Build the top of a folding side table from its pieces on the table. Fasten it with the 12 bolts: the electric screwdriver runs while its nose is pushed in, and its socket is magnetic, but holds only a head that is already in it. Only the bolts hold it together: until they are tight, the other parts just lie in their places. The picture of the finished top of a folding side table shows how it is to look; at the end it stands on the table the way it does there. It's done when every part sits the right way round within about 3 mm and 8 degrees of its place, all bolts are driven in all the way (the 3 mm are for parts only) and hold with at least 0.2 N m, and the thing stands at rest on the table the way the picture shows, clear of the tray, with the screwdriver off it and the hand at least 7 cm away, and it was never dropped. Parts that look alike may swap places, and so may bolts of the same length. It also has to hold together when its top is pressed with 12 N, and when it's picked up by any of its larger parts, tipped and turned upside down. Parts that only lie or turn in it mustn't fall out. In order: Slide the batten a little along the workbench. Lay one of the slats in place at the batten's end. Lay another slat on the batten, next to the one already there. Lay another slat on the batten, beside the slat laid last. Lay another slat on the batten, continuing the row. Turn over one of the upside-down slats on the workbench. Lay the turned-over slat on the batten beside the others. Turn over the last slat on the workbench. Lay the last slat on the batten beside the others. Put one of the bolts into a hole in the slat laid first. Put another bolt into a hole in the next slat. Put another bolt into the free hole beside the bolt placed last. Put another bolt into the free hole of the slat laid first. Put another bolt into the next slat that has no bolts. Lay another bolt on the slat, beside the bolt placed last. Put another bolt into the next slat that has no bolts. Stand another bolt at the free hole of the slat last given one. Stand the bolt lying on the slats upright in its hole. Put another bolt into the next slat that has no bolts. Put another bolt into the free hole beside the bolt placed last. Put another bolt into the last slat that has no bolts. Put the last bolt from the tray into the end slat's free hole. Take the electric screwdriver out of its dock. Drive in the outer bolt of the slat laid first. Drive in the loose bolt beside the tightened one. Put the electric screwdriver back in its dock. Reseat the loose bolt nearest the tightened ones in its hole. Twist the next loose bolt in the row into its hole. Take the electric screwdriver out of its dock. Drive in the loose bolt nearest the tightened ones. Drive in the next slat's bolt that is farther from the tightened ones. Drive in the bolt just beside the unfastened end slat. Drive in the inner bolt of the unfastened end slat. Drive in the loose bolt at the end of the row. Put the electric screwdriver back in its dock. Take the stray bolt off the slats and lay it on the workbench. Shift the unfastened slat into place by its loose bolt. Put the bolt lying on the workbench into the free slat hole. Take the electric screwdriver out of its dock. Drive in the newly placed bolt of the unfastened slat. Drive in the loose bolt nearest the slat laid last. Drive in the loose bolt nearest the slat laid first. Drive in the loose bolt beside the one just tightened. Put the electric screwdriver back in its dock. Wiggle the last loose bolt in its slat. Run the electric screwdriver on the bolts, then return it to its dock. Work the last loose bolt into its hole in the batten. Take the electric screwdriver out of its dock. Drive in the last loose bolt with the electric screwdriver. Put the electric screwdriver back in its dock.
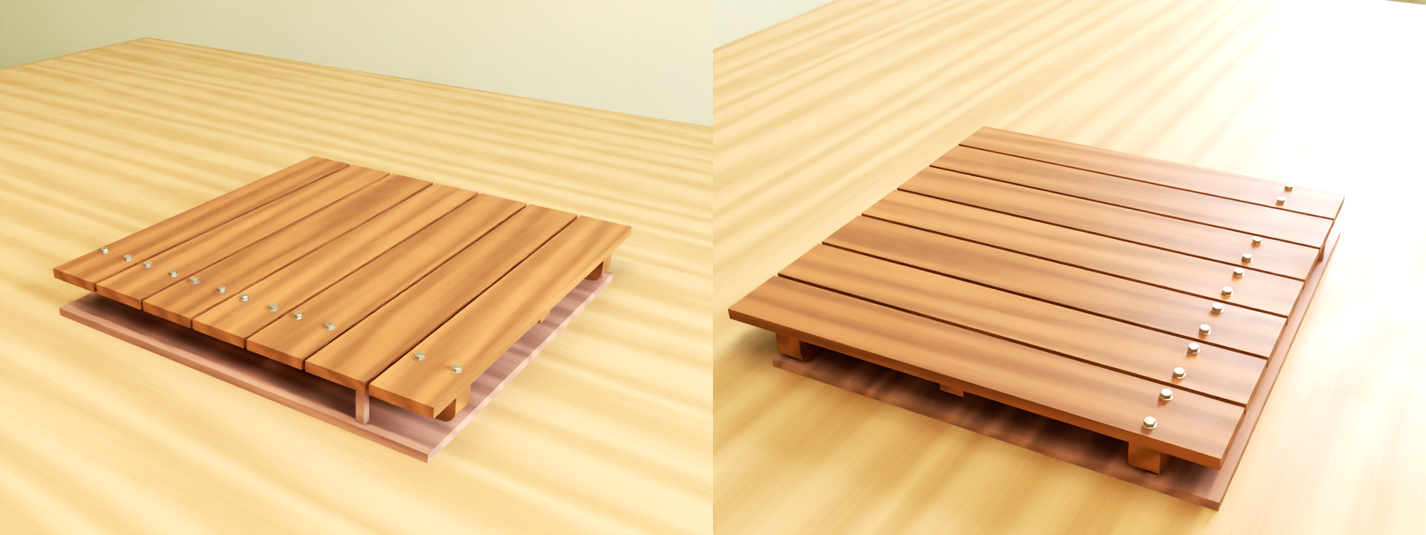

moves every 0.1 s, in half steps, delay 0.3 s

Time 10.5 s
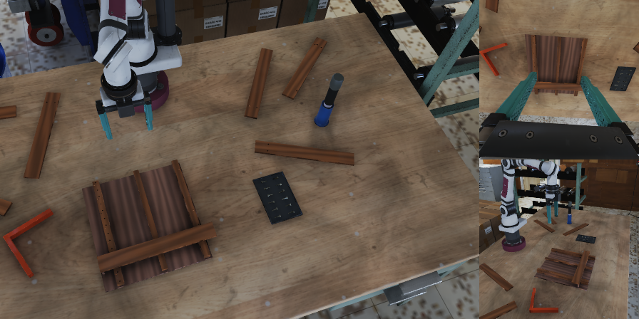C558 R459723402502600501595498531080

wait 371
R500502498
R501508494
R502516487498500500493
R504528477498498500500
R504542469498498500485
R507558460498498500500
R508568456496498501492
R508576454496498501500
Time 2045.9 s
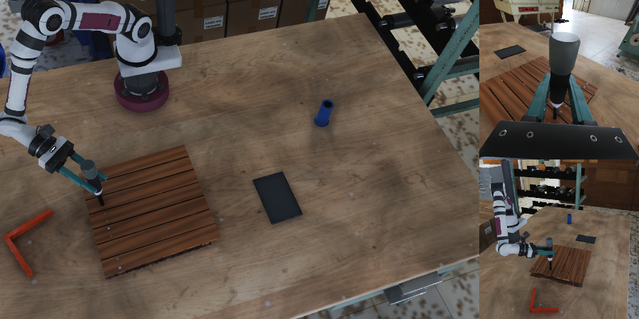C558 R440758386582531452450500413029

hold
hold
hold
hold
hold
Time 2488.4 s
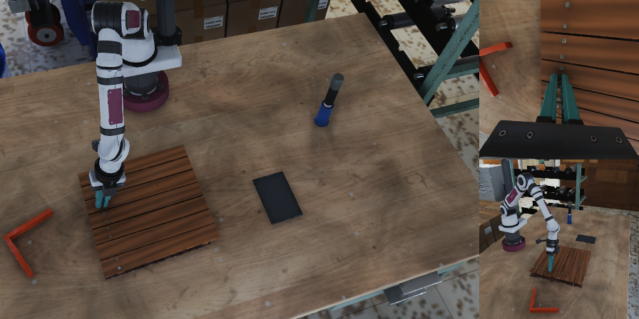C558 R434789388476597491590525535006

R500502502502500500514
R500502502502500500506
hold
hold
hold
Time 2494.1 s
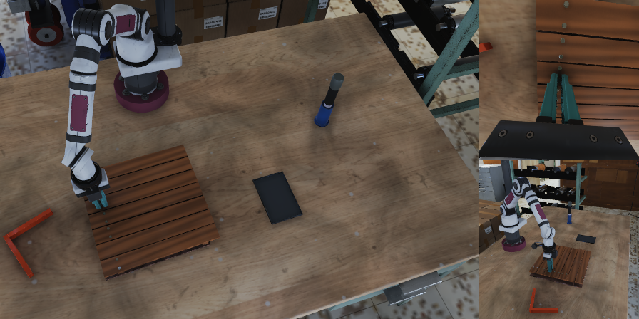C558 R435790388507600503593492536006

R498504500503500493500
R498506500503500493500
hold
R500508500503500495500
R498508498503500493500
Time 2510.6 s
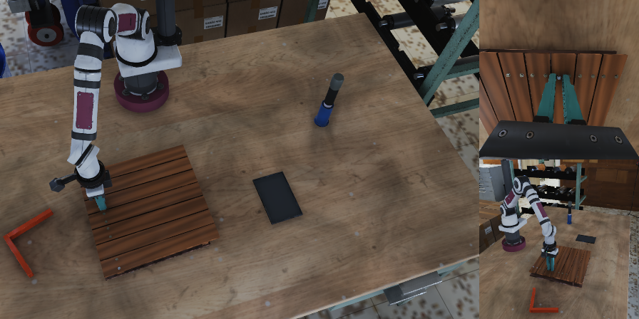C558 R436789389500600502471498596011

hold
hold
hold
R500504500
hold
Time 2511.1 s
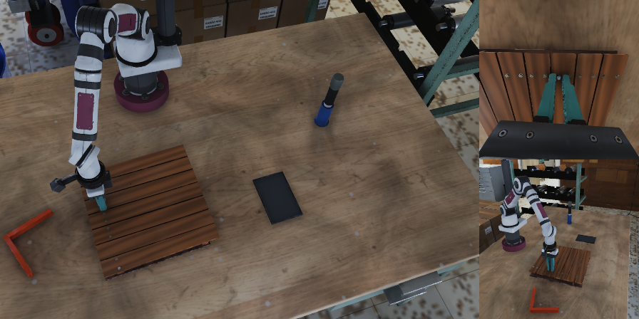C558 R436789389499600502471498596011

R500504500500500500489
hold
hold
hold
hold
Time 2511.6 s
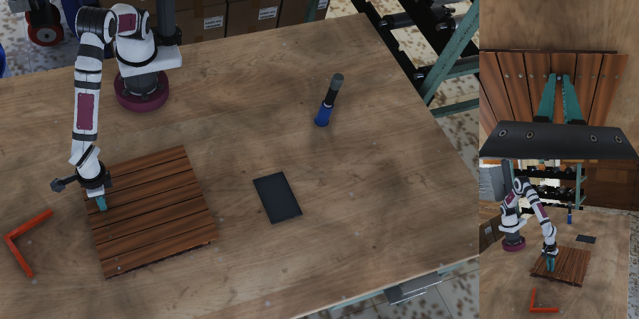C558 R436789389499600503471497596009

hold
hold
hold
hold
hold
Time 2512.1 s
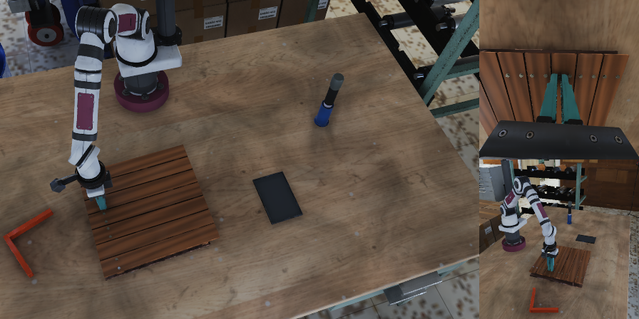C558 R436789389499600502471498596006

hold
hold
hold
R500504500498500500500
R500504500498500502500
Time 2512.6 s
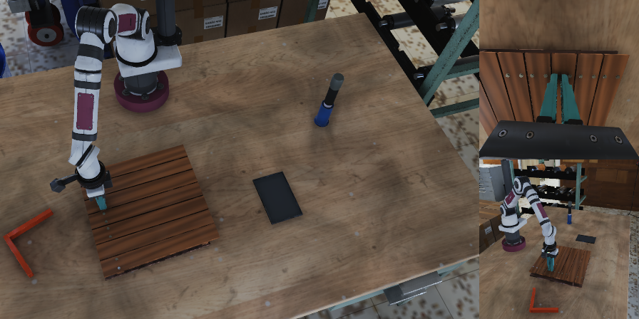C558 R436790389500600502471498596006

R500504500499500506500
R500504500499500506500
R500504500499500506500
R500506500497500507500
hold
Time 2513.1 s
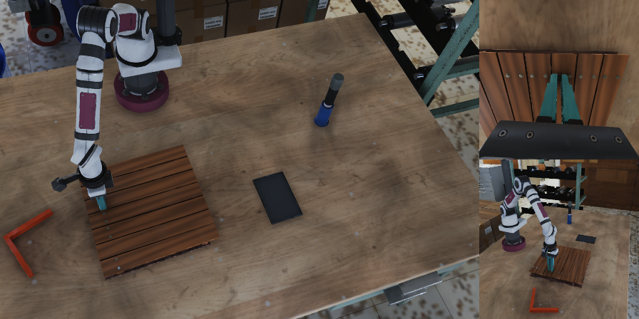C558 R436790389497600501471498596006

R500506500499500504500
R500506500499500506500
R502506500499500506500
R502506500499500504500
R502506500499500504500
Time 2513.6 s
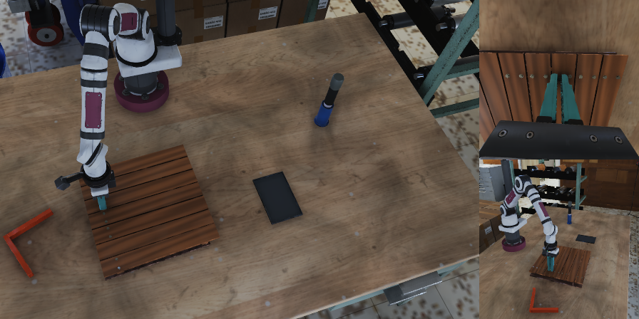C558 R436790389491600499471498596006

R502508500499500504500
R502508500497500505500
R502508500497498507500
R502508500499500506500
R502508500499500506500
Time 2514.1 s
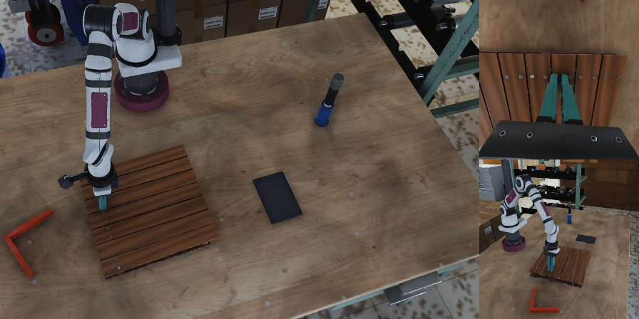C558 R436790388487599498471499596006

R500508500499500506500
R500508500499498506500
R500510500499498506500
R500510500499500506500
R500508500499500506500
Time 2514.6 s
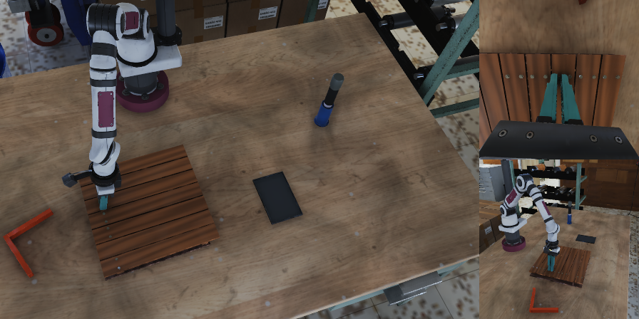C558 R436790388482598496471498596006

R500508500499500506500
R500510500499498506500
R500510500499498506500
R500508500499500506500
R500508500499500506500
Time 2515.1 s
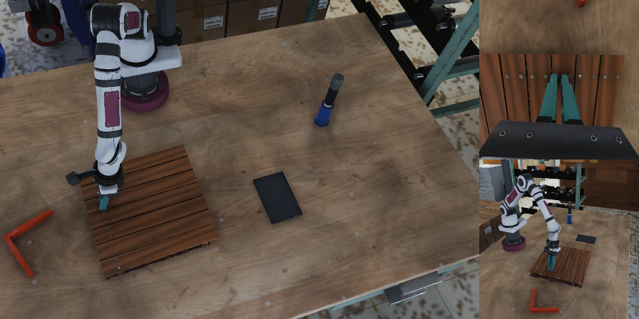C558 R436790388477597495471498596006

R500508500499500506500
R500508500499500506500
R500508500499498506500
R500508500499498504500
hold
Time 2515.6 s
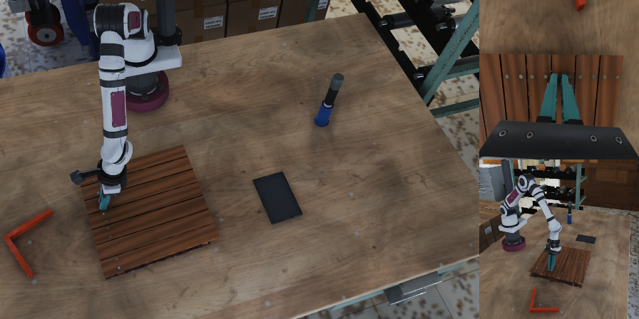C558 R435790388472596494472498596006

hold
hold
hold
hold
R500506500
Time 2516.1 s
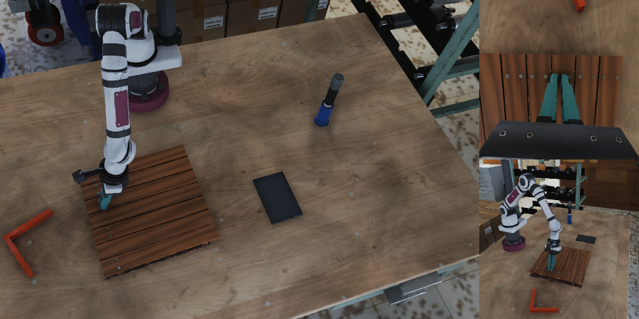C558 R435790388470595493471498596006

R500504500
hold
hold
hold
hold
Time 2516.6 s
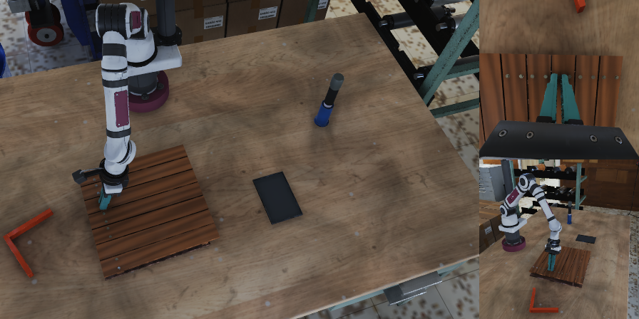C558 R435790388470595493471498596006

hold
R500504500500500500514
R500504500500500500505
hold
hold
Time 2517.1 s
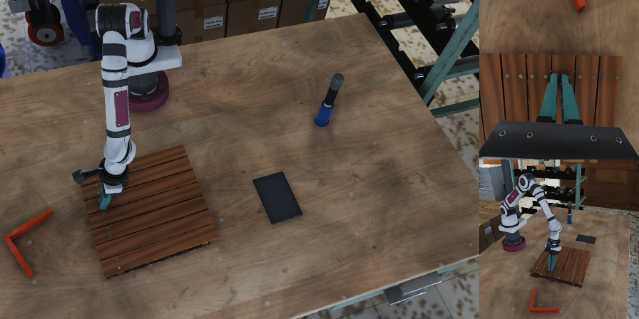C558 R436790388470595493471498596009

hold
hold
hold
hold
hold
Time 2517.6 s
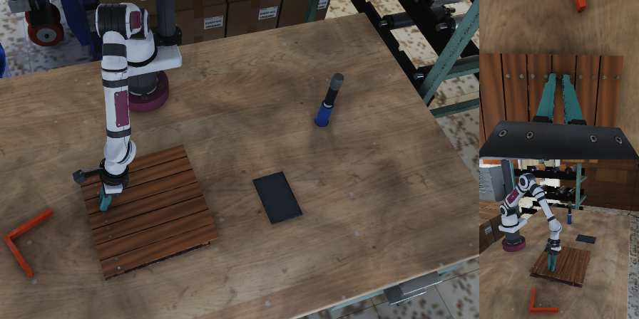C558 R436790388470595493471498596011

hold
hold
hold
R498502502502500498500
R498502502504500491500
R500502502505500483500
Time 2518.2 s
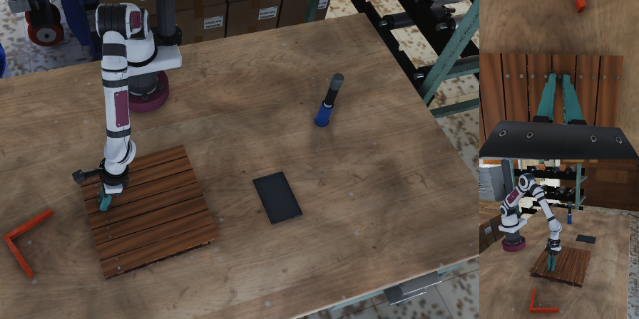C558 R436790388470595493471498596011

R500502500506502479500
R498502500508502476500
R500500500510500474500
R500498500507500481500
R500498500503500491500
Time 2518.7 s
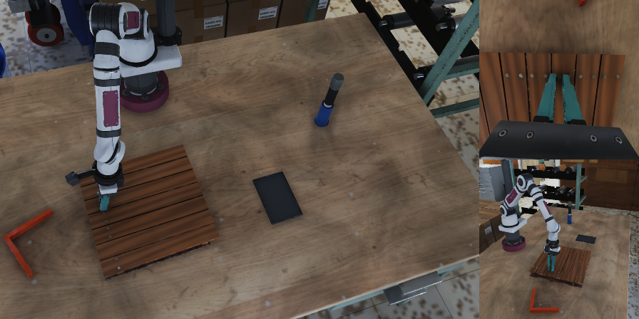C558 R436790388483599497471498596011

hold
hold
hold
hold
R498500500500500498500
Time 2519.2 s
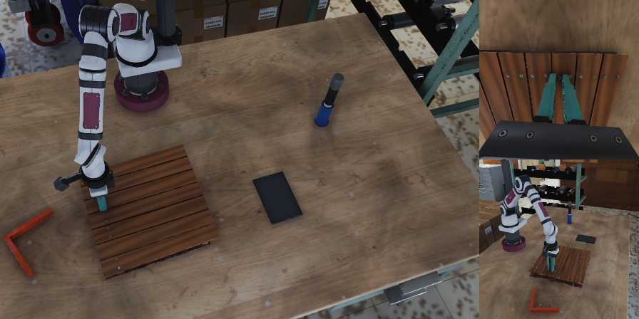C558 R436790388494600501471498596011

R496500499
R494500499501500496500
R491500497503500493500
R493502497501500494500
R496502499501500496500
R498502500
hold
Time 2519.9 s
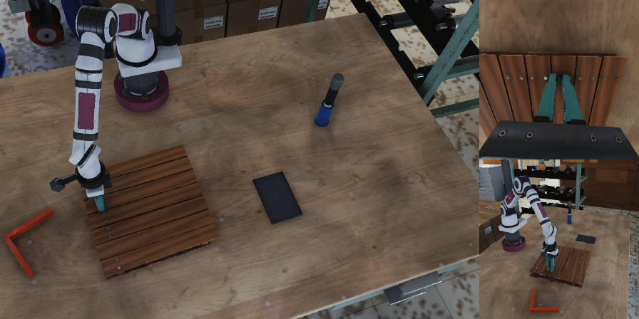C558 R434790388498600502471498596011

R500502500
hold
hold
hold
hold
hold
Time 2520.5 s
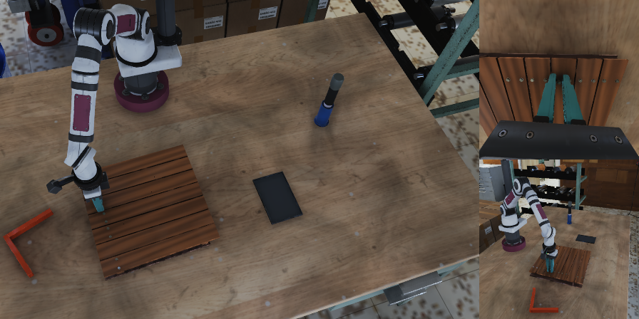C558 R434790388500600502471498596011

R500500500500500500489
hold
hold
hold
hold
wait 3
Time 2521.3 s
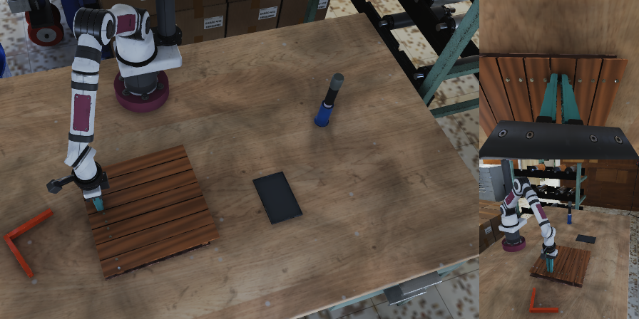C558 R434790388500600502471498596006

hold
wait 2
R500500500500500498500
R500500498499500496500
R500502498501500494500
R500502498501500494500
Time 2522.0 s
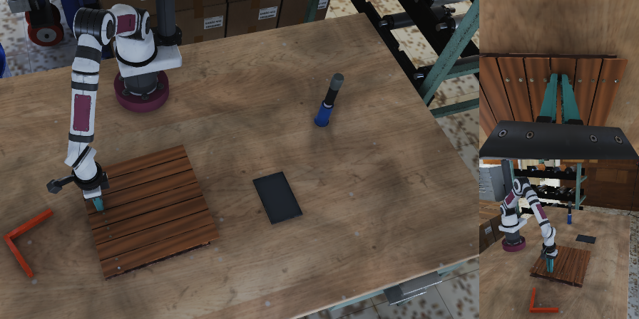C558 R434790388500600502471498596006

R500502498501500494500
R500502498501500494500
R500502498501500494500
R500504498503500493500
R500504498503500493500
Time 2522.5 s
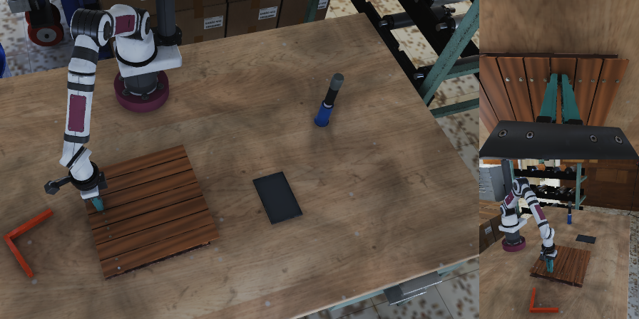C558 R434790388505600503471498596006

R500504498501500494500
R500504498501500494500
R500504498503500493500
R500504498503500493500
R500504498501500494500
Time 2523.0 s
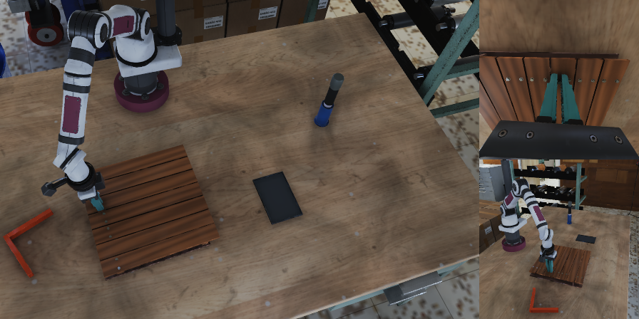C558 R434790388509599505471498596006

R500504498501500494500
R500504498501500494500
R500504498501500494500
R500504498503500493500
R500504498503500491500
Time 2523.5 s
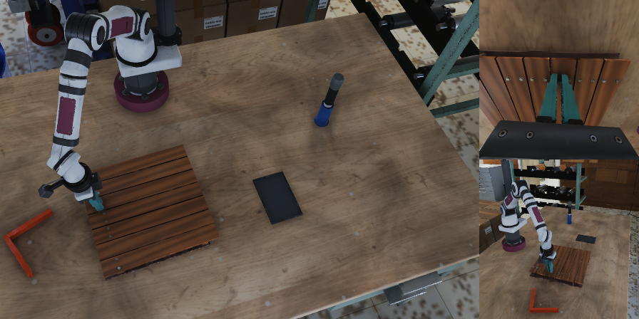C558 R434790388514599506470498595006

hold
R500504498501500494500
R500504498501500494500
R500504498501500494500
R500504498501500494500
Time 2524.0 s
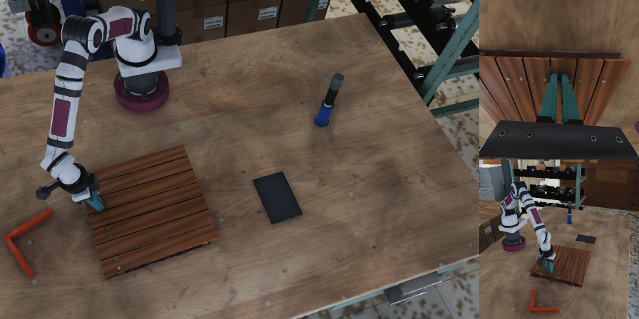C558 R434790388519598508470498595006

R500504498503500491500
hold
R500504498501500494500
R500504498501500494500
R500504498501502494500
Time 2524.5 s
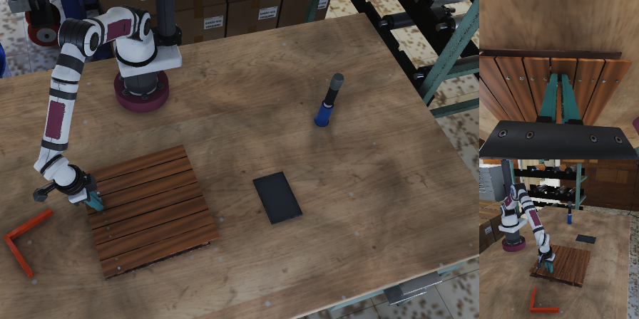C558 R434790388524597510470498595006

R500504498501502494500
R500504498501500494500
hold
hold
hold
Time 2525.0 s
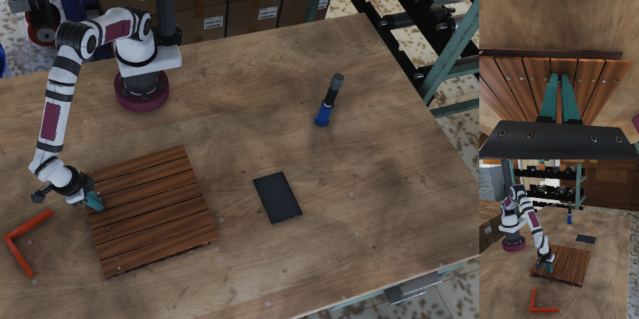C558 R434789388529595511470498595006

hold
R500502498
R500500500
hold
hold
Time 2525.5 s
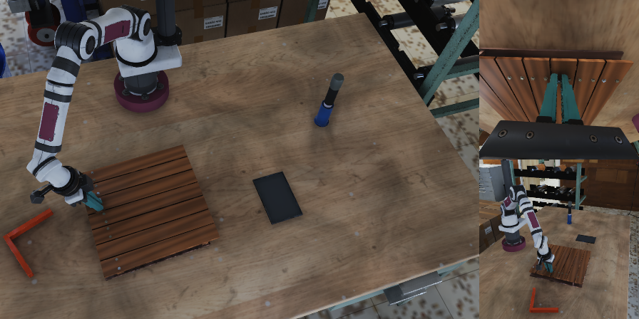C558 R434789388529595511470498595006

R500498500
hold
hold
R500498500500500500515
R500498500500500500505
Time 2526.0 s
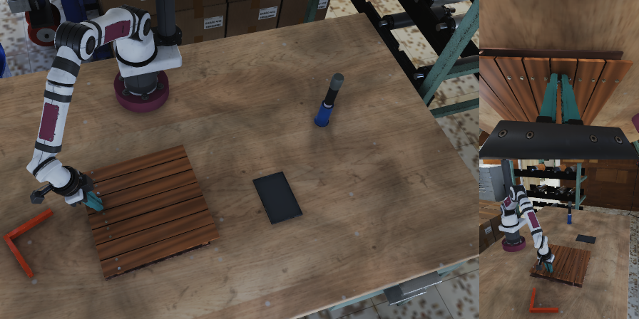C558 R434789388529595511470498595006

hold
R500500500
hold
hold
hold
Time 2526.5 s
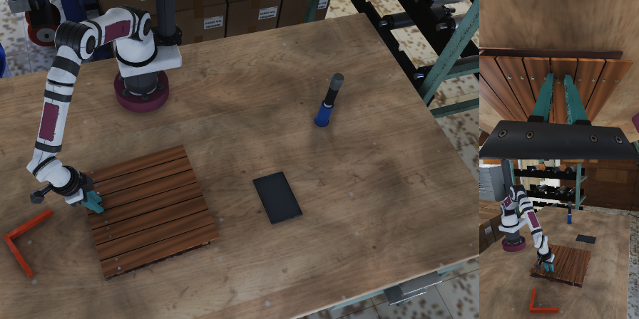C558 R434789388529595511470498595011

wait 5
R500500500500500502500
R500498500499500506500
R500496500496500513500
R500498500493500519500
R500502500492500526500
R500502500493500528500
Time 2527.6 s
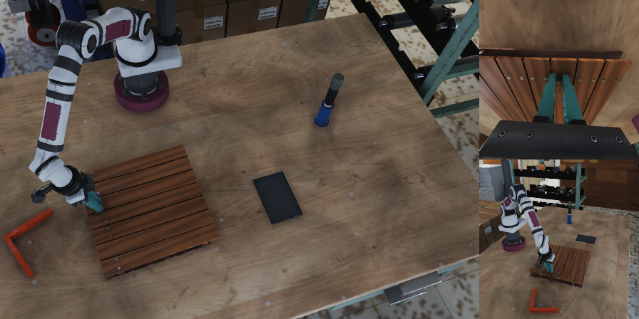C558 R434789388524596510470498595011

R500500500494500523500
R500500500496500513500
hold
hold
hold
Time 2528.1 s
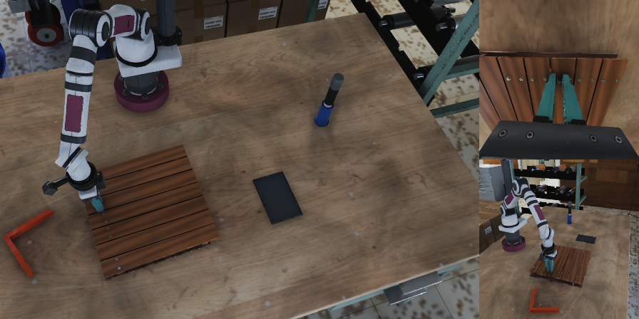C558 R434789388505600503471498596011

hold
R502500500
R504500499500500502500
R504500501499500504500
R507500503497500505500
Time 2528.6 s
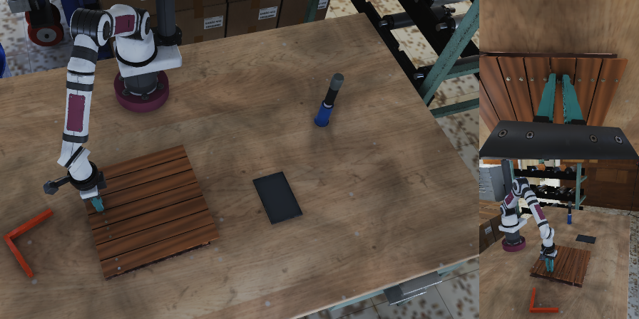C558 R434789388505600504471498596011

R507500503499500504500
R506502501499500504500
R504504501499500504500
hold
hold
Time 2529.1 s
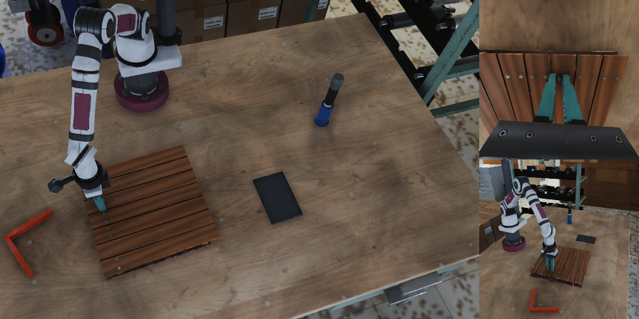C558 R436789388501600502471498596011

hold
hold
hold
hold
hold
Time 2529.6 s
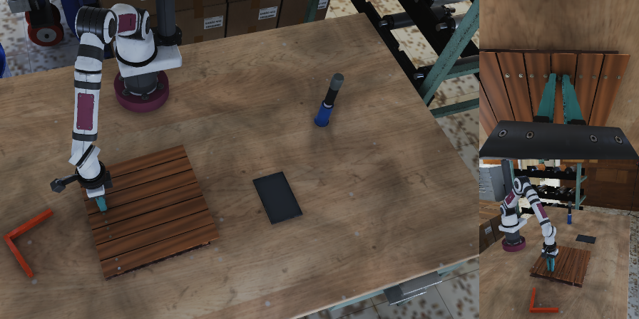C558 R436790388499600502471498596011

R500500500500500500489
hold
hold
hold
hold
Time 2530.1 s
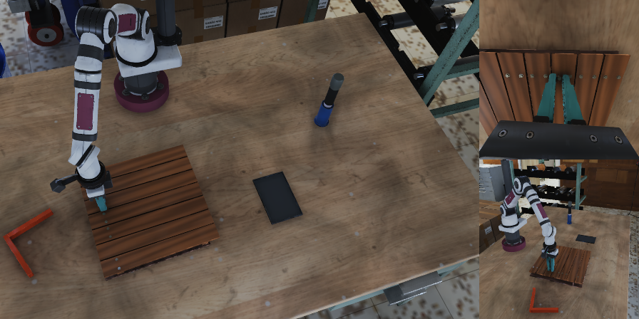C558 R436790388500600502471498596011

hold
hold
hold
hold
hold
